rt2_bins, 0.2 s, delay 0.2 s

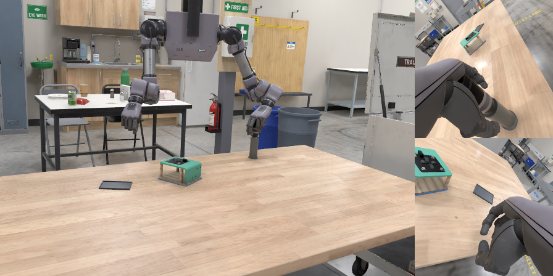R 536 -292 134, 0 0 -100, 97 -26 0, 1, tips 15 35 108, 22 59 110, 5 43 74, -11 40 66, -27 38 59. L 427 290 130, 0 -6 -100, -65 76 -4, 62, tips 15 -9 124, 24 -85 125, 5 -86 125, -11 -39 69, -27 -38 59. Base. Camera 2366 -275 560, -96 16 -23, 16 99 6

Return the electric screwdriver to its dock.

0 128 128 128 128 128 128 252 128 128 128 128 128 128 128 128 128 128 128 128 128 128 128 129 128 148 128 128 128 90 128 128 128 128 128 128 128 128 128 128 128 127 128 128 128 128 128 128
